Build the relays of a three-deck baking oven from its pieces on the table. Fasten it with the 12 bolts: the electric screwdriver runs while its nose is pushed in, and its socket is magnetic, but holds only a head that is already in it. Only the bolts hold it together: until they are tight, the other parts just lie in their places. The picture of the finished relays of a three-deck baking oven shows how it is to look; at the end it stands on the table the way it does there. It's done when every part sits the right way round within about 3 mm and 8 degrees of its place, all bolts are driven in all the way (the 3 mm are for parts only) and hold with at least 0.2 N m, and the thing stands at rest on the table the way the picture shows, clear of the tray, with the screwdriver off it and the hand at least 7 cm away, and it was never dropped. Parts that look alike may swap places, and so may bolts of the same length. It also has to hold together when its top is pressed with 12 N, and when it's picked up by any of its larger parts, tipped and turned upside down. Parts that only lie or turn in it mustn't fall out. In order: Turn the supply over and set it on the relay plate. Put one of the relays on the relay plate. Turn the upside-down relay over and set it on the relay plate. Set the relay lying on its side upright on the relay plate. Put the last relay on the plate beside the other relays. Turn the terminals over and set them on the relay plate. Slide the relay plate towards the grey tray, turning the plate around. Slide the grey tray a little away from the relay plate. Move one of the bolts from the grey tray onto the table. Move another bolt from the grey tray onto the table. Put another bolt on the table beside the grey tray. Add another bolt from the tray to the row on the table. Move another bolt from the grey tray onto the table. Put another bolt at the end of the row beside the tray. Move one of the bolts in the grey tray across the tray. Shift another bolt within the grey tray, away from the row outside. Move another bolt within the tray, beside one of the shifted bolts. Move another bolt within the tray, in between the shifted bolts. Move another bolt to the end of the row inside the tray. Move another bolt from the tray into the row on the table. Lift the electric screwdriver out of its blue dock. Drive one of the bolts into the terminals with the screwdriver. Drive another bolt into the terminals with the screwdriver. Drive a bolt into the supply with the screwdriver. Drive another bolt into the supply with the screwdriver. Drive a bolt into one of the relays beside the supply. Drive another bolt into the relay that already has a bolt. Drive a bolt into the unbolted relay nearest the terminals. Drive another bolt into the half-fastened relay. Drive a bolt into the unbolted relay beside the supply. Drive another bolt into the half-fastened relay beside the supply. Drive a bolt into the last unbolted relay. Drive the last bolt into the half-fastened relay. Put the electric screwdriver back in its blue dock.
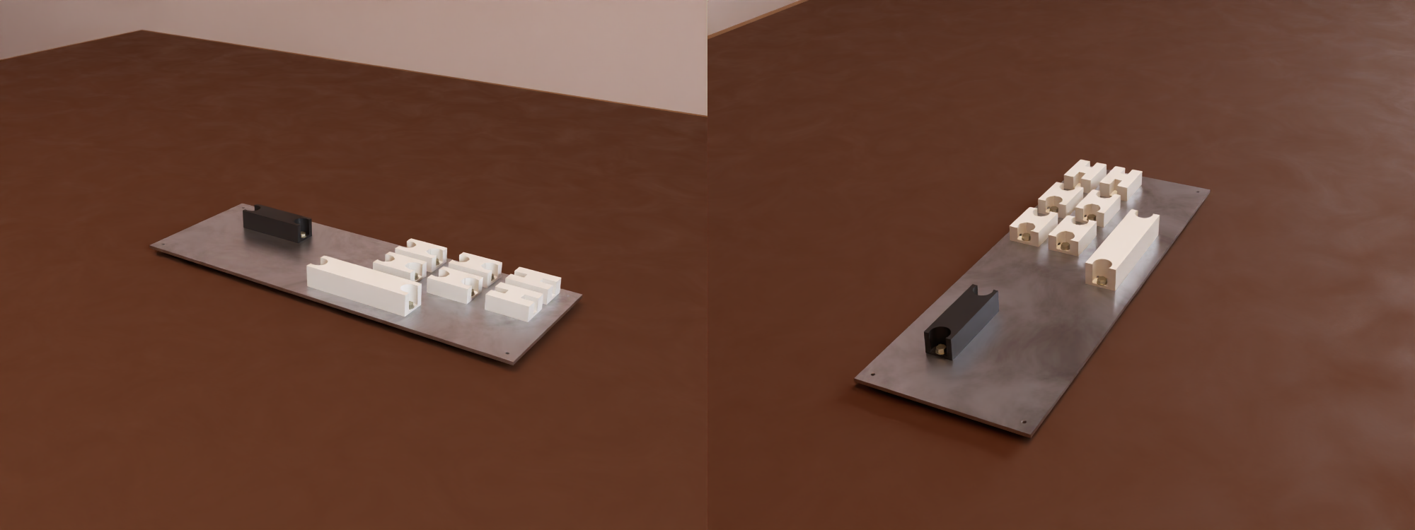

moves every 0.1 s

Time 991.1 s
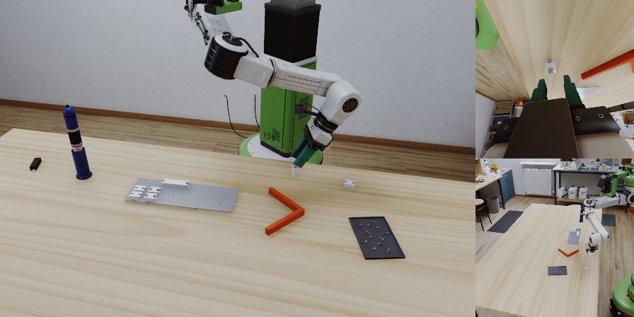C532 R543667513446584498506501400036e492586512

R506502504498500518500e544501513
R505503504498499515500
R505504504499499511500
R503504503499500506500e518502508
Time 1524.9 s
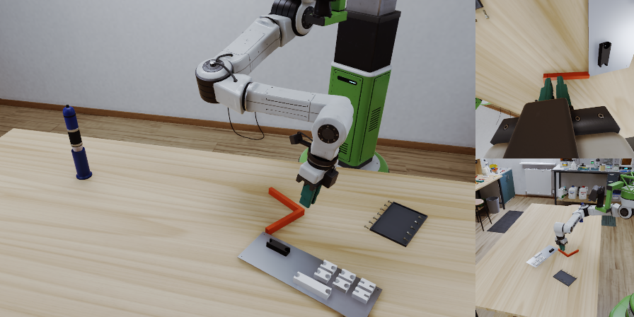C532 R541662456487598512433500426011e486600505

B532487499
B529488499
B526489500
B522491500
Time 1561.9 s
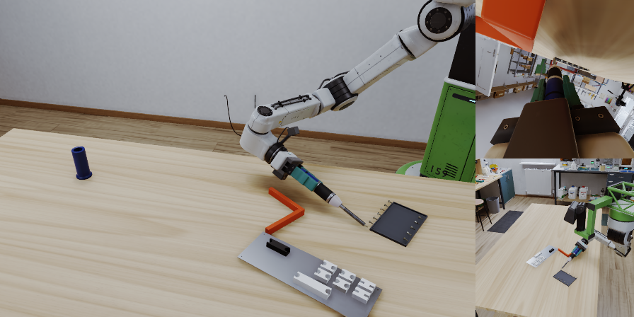C532 R553666478571531437545549575033e582634563

R493495495
R495497496
hold
hold
R500499500
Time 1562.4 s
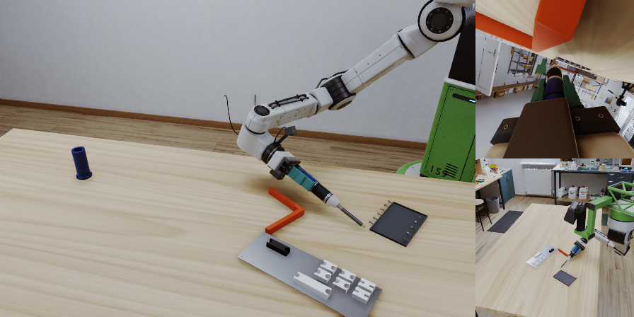C532 R552665477571531437545549575033e580632562

hold
hold
hold
hold
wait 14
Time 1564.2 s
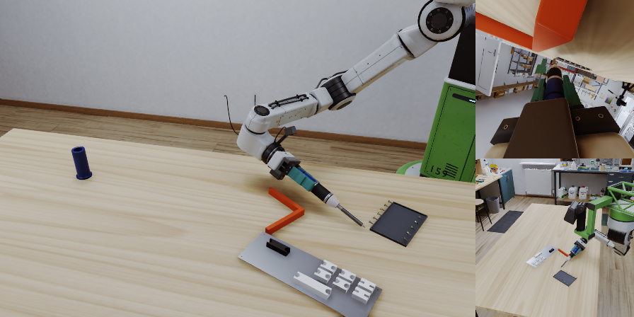C532 R552665477571531437545549575033e580632562

hold
hold
hold
hold
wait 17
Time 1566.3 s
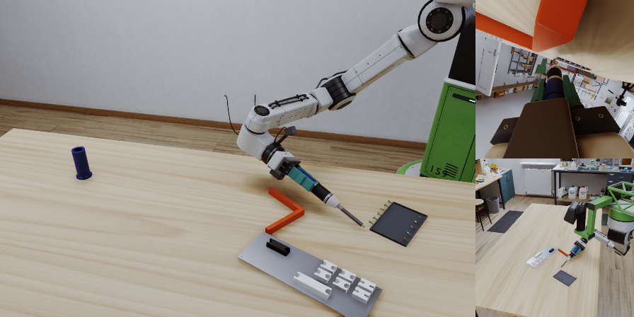C532 R552665477571531437545549575033e580632562

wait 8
R499497500
R498494499500500501500e496495503
R494486498501499505500
R490479495502498508500
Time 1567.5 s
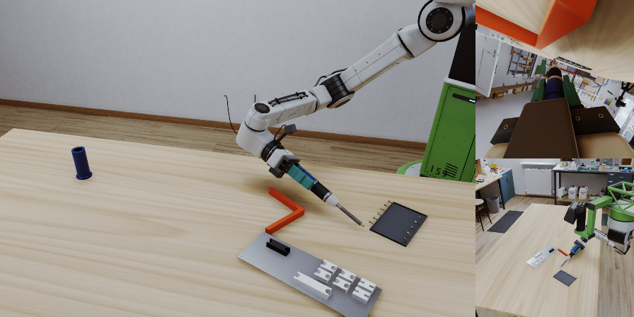C532 R550663477571534438543550575033e578630563

R486472491503497513500
R483467487504496517500
R481465484504495519500
R480467481505494520500
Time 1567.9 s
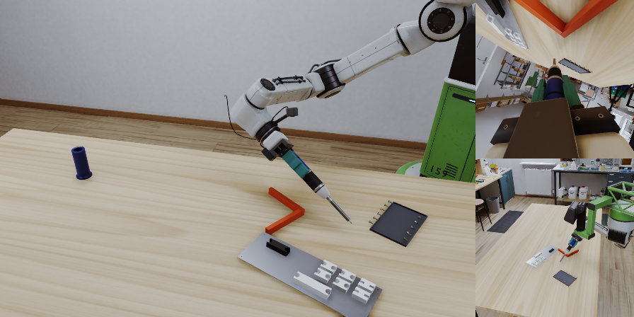C532 R543650472564553445526553581033e569621563

R481471479505494520500
R481473478506493520500e471465484
R481476477506492519500
R481477476507491519500
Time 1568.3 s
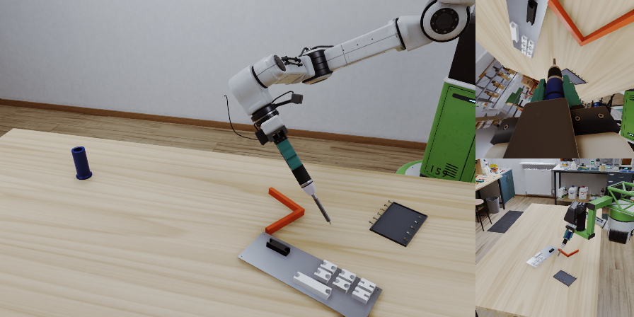C532 R535639462550575457501549587033e557607556

R481480477507491519500
R482483477508491519500
R484488477508490518500
R485490476509490517500e486469466
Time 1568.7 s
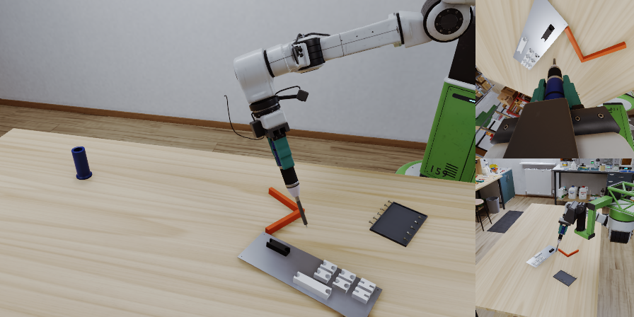C532 R527632452532591473477535591033e549594543

R486492475510490517500
R487493474510489517500
R488496475510490515500
R489499478509491513500
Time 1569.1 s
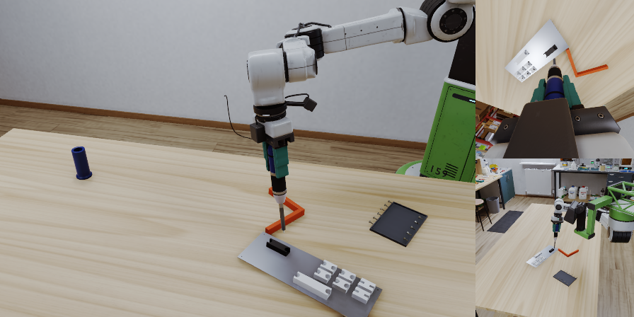C532 R522630442512599491457513589033e545583527

R492504484507493510500
R495507490505495507500
R497509495
R499508498
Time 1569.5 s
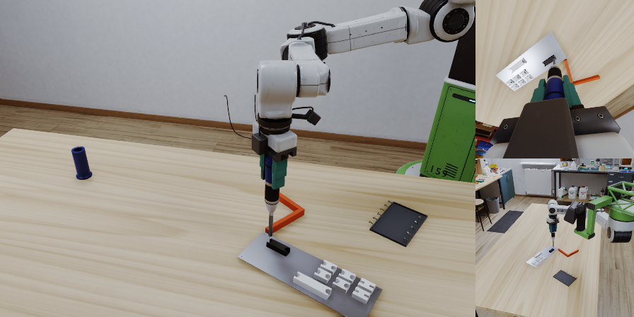C532 R519633436501600500449501586033e545581518

R500506500
R501503500
hold
hold
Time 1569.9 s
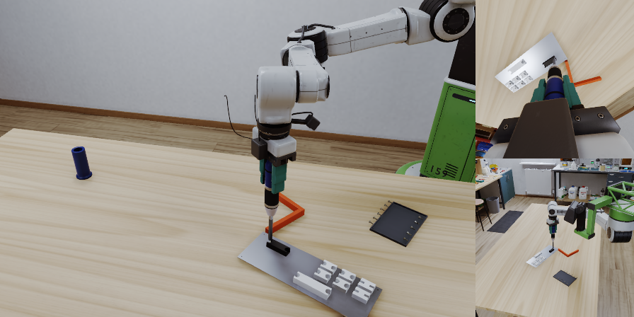C532 R519635436501600499449501586033e546582518

R500498500500500501500
hold
hold
hold
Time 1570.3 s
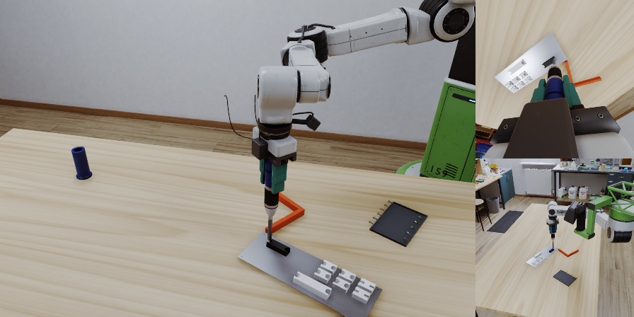C532 R519635436500600500449501586033e546582518

hold
hold
hold
hold
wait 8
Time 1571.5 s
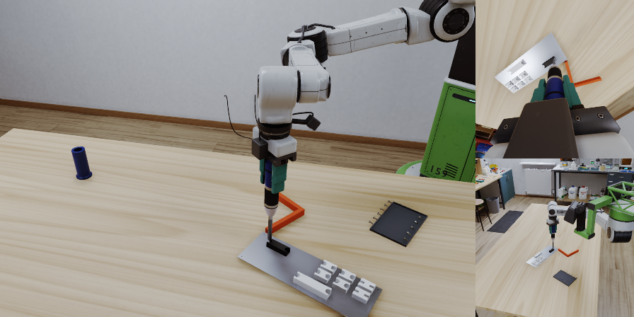C532 R519635436500600500449501586033e545582518

hold
hold
hold
hold
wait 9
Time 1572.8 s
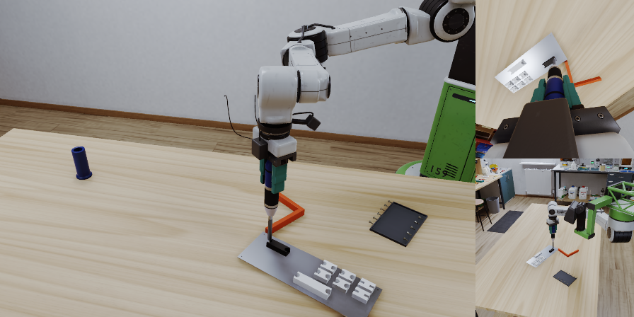C532 R519635436500600499449501586033e545582518

hold
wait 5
R500499501
R500500501
R501501501
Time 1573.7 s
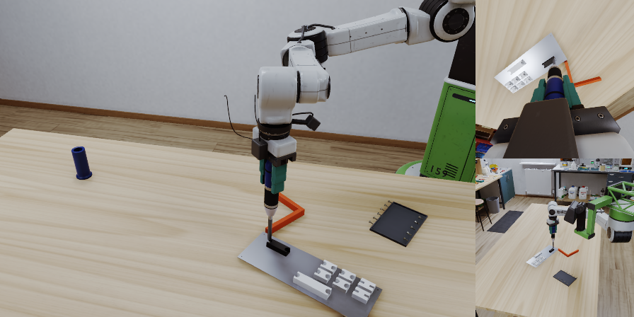C532 R519635436501600499449501586033e546582518

R501502500
R501503500e500498500
R500503500
R500502500
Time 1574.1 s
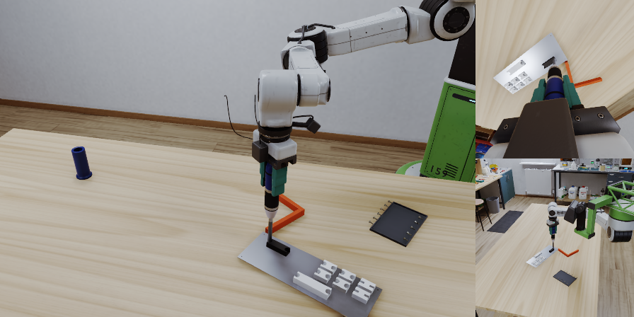C532 R519637436500600500449501586033e546582519

R500503500
R500503500
R500503500
R500503500
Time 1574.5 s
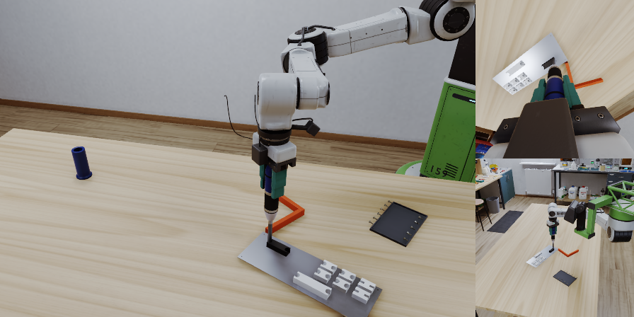C532 R519638436501600499449501586033e546583518

R501504500
R501505500
R501505500
hold
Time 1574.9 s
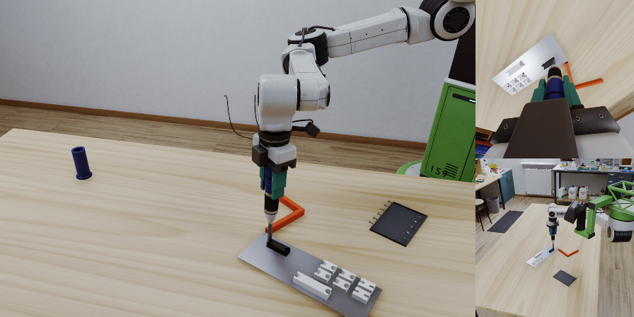C532 R519639436500600500449501586033e546584518

hold
hold
hold
hold
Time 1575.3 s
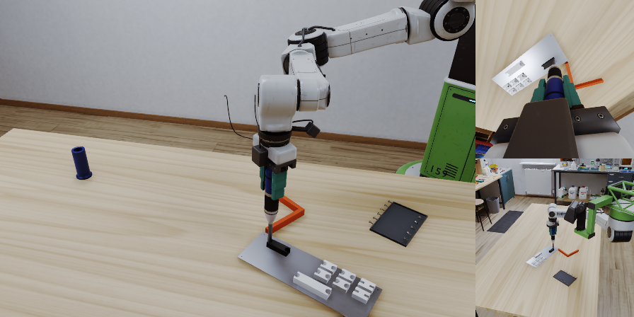C532 R519639436500600500449501586033e546584518

hold
R501504500
hold
hold
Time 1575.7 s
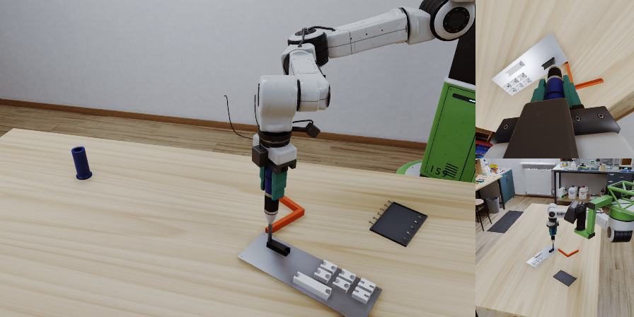C532 R519639436500600500449500586033e546584518

hold
R501504500
hold
hold
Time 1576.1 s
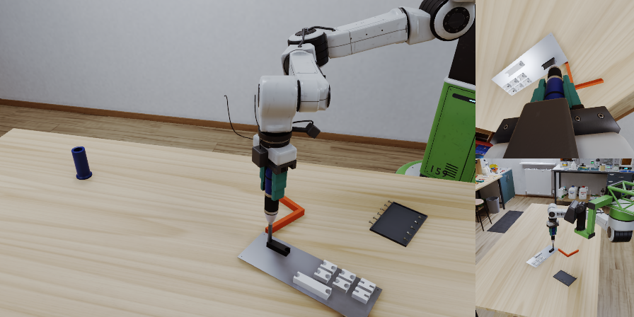C532 R519640436500600500449500586033e546584518

hold
R501504500
hold
hold
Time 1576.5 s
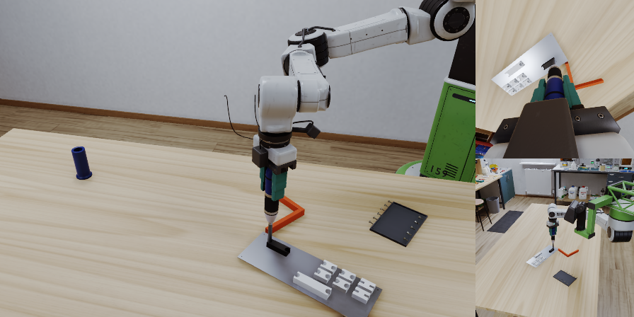C532 R519640436500600500449500586033e546584518

hold
hold
hold
hold
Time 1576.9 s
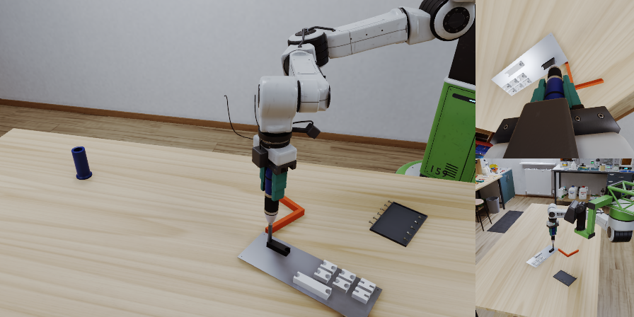C532 R519640436500600500449500586033e546584518

R501504500
hold
hold
hold
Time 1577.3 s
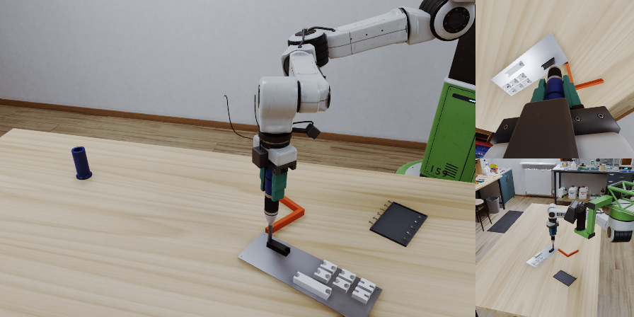C532 R519640436500600500449500586033e546584518

R501504501
hold
hold
R501504500
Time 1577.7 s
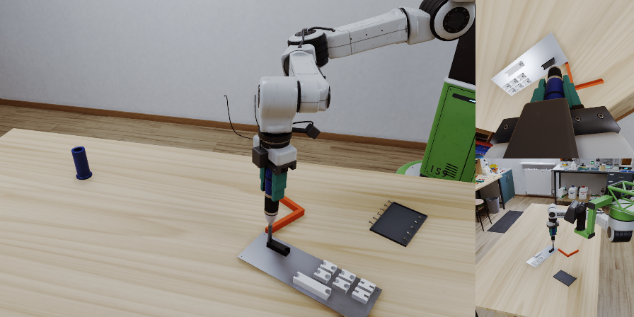C532 R519640436500600500449501586033e546584518

hold
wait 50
R500504501500500499500
R499503502499500498500
R498503503498500497500
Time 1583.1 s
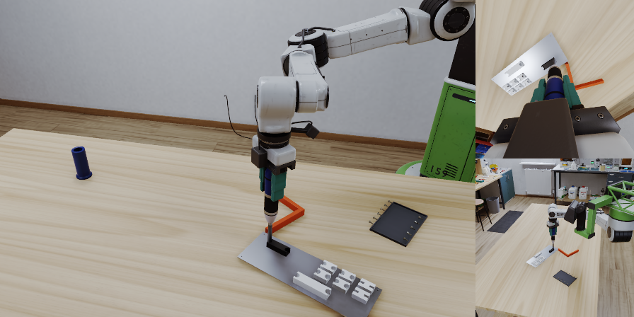C532 R519640437501600499449501586033e546584519

R495502505497500495500
R492502506496500493500
R489502509494500492500
R487502510493500490500
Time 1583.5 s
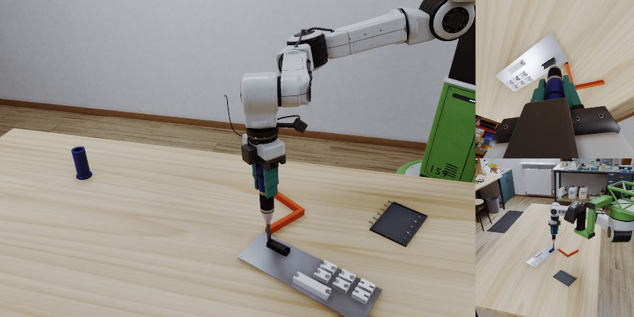C532 R515640439510599493450511586033e546586521

R486504511493500490500
R487506511493500490500
R487506511492500490500
R487507511493501490500
